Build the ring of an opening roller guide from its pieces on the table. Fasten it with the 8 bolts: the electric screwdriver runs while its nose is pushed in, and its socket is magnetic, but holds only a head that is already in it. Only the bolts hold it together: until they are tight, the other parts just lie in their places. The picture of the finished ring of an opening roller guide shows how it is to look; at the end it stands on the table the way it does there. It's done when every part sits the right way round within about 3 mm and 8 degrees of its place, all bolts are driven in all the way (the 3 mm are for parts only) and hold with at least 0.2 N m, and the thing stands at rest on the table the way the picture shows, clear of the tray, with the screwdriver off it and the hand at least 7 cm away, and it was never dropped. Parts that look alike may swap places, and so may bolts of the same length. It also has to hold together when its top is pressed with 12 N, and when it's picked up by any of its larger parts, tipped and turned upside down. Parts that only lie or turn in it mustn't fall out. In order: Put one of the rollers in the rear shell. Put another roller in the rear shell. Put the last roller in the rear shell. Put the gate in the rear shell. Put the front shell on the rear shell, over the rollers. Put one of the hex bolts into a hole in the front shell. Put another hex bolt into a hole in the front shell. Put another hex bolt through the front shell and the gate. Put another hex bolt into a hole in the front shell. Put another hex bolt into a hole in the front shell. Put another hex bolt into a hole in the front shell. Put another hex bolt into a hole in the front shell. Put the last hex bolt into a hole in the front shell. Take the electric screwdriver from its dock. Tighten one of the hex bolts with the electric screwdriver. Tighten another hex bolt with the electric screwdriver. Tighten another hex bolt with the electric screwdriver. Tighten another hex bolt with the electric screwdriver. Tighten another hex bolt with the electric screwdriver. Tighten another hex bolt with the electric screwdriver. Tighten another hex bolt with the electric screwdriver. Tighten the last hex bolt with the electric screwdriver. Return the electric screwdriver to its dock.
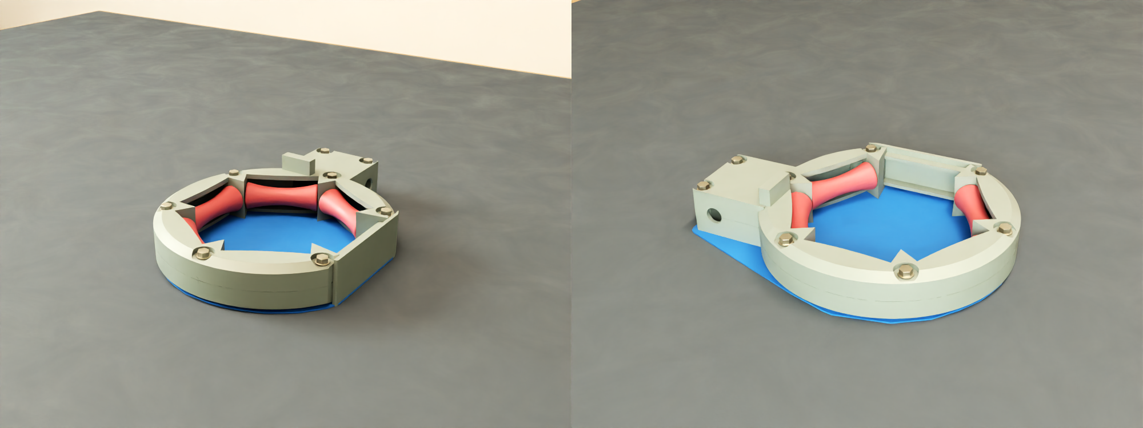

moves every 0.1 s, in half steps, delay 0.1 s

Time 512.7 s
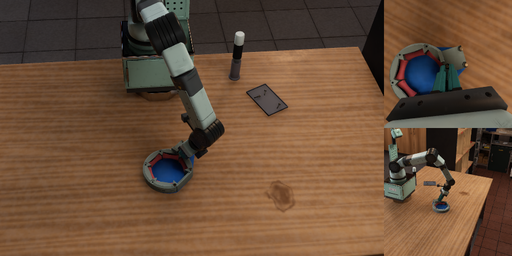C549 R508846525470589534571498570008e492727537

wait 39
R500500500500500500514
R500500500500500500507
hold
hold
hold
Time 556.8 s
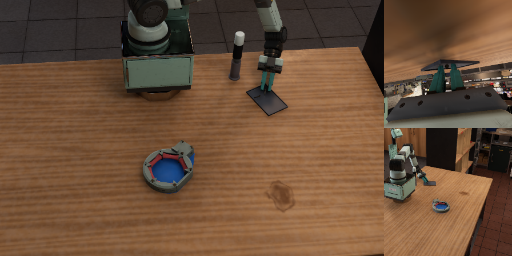C549 R588853612483556419598500479017e558749653

hold
hold
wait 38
R500498500
R499492498
R499482496502500499500
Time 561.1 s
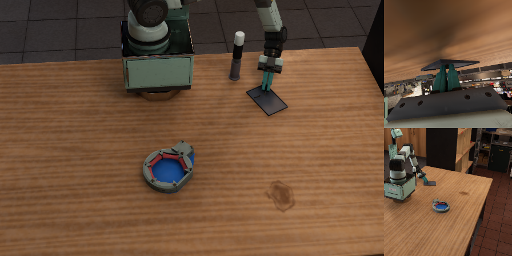C549 R588853612483556419598500479008e558749653

R495466485506498500500
R491452471513496502500
R479448454520494504500
R469452443526492502500
R457462432528490504500
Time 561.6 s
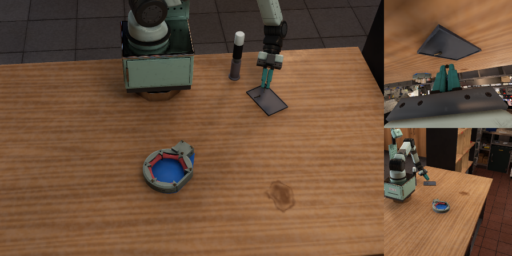C549 R585842604485565425599504483008e556734647

R444476430530490503500
R435486428530490503500
R431492429530490503500
R430498432530490503500
R428500433530490503500
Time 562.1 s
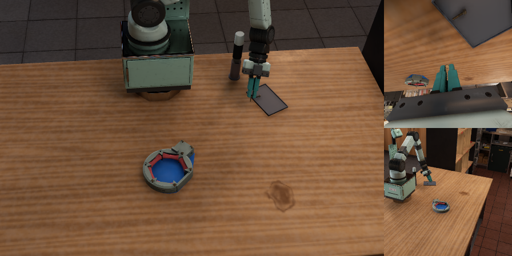C549 R568837585490583446599509495008e550712629

R429500434530490503500e474464410
R428500433530490503500
R427500435530490503500
R425500436530490503500
R432502444528490504500e437482369
